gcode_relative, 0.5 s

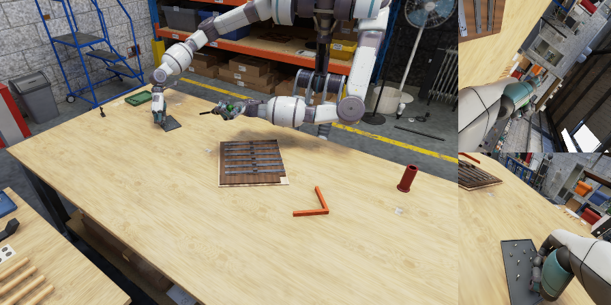R 532 -691 2, -1 7 -100, 95 32 1, 0, tips 24 47 133, 28 69 136, 9 54 93. L 632 -258 299, 43 -36 83, -89 -3 45, 0, tips 85 -117 98, 31 -58 98, 7 -52 91. Base. Camera 1591 313 844, -70 -39 -60, -47 88 -3

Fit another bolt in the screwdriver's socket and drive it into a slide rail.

T1 G91 G1 X-0.8 Y-0.3 Z-1.3
T1 M100 (thumb) -0.1 3.3 -2.0
T1 M100 (index) -0.1 -5.0 -2.1
T1 M100 (middle) 0.0 0.0 -4.1
